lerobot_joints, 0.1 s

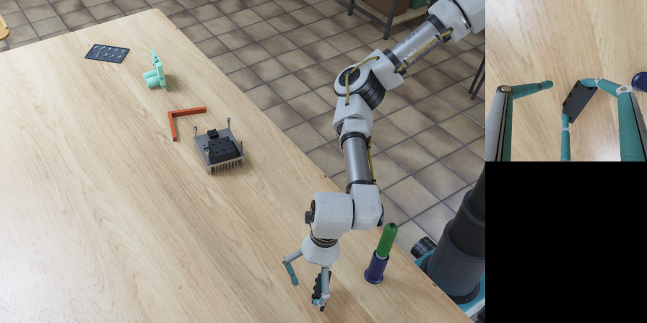R joints 50 18 -71 78 50 -87 -76, 600 -60 46, 2 -2 -100, -66 75 -2, 64, tips 0 -36 200, 35 19 200, -35 19 200. Torso joints 483. Base. Camera 1096 383 1141, -38 -58 -72, -84 54 1
{"j1.pos": 50.0, "j2.pos": 17.7, "j3.pos": -70.7, "j4.pos": 78.0, "j5.pos": 50.4, "j6.pos": -86.7, "j7.pos": -76.5, "grip.pos": 37, "thumb_x.pos": 0.0, "thumb_y.pos": -36.3, "thumb_z.pos": 199.5, "index_x.pos": 35.0, "index_y.pos": 18.8, "index_z.pos": 199.7, "middle_x.pos": -34.8, "middle_y.pos": 18.6, "middle_z.pos": 199.8, "t1.pos": 483.3, "forward.pos": 0.0, "left.pos": 0.0, "turn_left.pos": 0.0}

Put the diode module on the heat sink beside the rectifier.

{"j1.pos": 51.2, "j2.pos": 16.2, "j3.pos": -74.9, "j4.pos": 81.6, "j5.pos": 42.3, "j6.pos": -90.4, "j7.pos": -69.9, "grip.pos": 28, "thumb_x.pos": 0.0, "thumb_y.pos": -36.5, "thumb_z.pos": 199.6, "index_x.pos": -9.9, "index_y.pos": 11.8, "index_z.pos": 187.7, "middle_x.pos": 10.2, "middle_y.pos": 10.6, "middle_z.pos": 187.8, "t1.pos": 483.3, "forward.pos": 0.0, "left.pos": -0.2, "turn_left.pos": 0.0}
